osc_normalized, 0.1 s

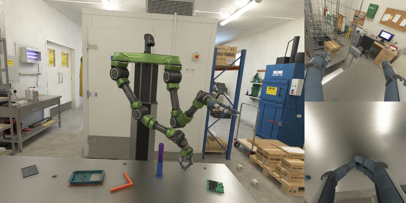R 410 314 790, 0 0 -100, -6 -100 0, 0, tips 0 -6 144, 12 6 146, -12 8 146. L 637 465 1251, 75 60 -29, 66 -73 20, 126, tips 0 75 146, 12 -74 147, -12 -74 147. Base. Camera 1473 0 1433, -98 5 -17, 4 100 6

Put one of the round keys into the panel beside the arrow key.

[0.000, -0.006, 0.020, 0.000, 0.000, 0.000, 0.99, 0.000, 0.000, 0.000, 0.000, 0.000, 0.000, 0.000, 0.000, 0.000, 0.000, 0.000, 0.000, 0.000, 0.000, 0.000, -1.00, 0.000, 0.000, 0.000, 0.000, 0.000, 0.000, 0.000, 0.000, 0.000, 0.000, 0.000, 0.000]
